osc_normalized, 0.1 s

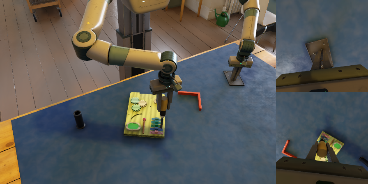R 634 -235 952, 0 0 -100, -20 -98 0, 34. L 509 402 776, -7 5 -100, -57 -82 0, 8. Base. Camera 1206 -673 1736, -64 34 -69, 47 88 0

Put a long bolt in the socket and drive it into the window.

[0.000, 0.000, 0.000, 0.000, 0.000, 0.000, 1.00, 0.000, 0.000, 0.000, 0.000, 0.000, 0.000, 0.86, 0.000, 0.000, 0.000]
